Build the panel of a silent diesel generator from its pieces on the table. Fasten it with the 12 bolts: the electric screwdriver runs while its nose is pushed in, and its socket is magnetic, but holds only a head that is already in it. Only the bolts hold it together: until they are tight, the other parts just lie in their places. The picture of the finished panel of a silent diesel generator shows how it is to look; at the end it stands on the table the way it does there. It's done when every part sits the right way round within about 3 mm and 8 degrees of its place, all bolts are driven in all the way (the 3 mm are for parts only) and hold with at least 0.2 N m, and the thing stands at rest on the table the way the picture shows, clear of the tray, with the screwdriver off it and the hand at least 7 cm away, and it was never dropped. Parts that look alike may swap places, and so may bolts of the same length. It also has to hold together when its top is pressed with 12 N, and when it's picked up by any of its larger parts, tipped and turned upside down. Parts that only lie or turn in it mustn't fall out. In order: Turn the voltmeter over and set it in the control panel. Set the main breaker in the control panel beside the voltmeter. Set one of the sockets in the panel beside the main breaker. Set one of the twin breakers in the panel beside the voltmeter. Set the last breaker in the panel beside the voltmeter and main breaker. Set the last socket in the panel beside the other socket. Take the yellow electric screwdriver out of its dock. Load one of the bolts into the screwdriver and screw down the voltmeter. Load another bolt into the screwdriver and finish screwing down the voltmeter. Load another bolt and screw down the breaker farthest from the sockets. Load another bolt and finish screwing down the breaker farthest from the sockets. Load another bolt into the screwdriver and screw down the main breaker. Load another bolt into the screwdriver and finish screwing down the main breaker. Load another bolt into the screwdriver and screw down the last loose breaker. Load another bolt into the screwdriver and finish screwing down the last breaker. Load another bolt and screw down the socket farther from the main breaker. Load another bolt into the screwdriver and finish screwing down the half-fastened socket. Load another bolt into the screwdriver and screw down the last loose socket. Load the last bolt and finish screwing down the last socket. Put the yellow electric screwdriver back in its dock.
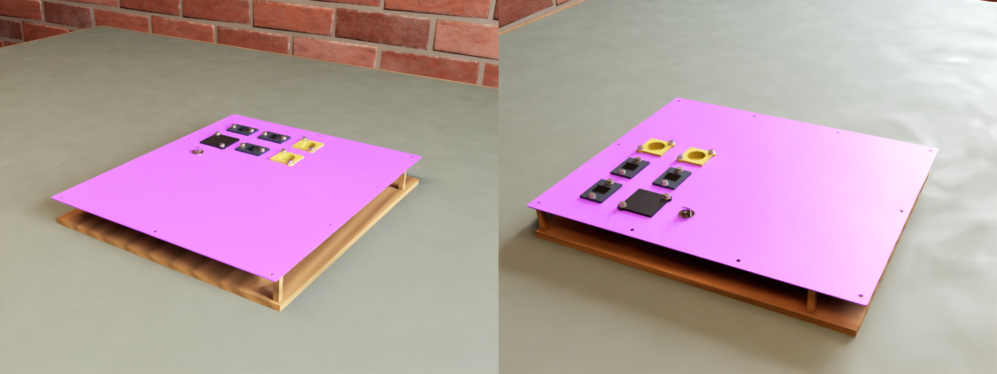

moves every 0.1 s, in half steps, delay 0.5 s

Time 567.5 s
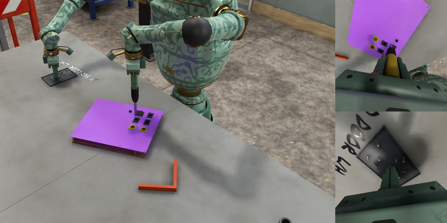C539 R369742612499600499525499403002e406652664 L472698534502600499499501600030e523617492

hold
hold
hold
hold
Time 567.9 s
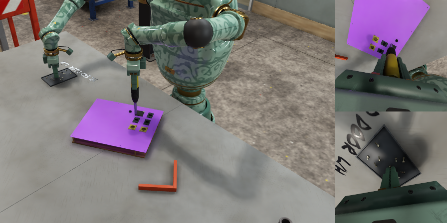C539 R369742612499600499525499403002e406652664 L472698534502600500499500600030e524618491

hold
hold
hold
hold
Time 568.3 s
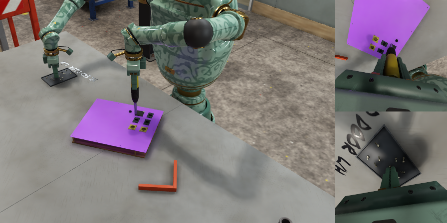C539 R369742612499600499525499403002e406652664 L472698534502600500499500600030e524618491

hold
hold
Le499494503
Re500500500
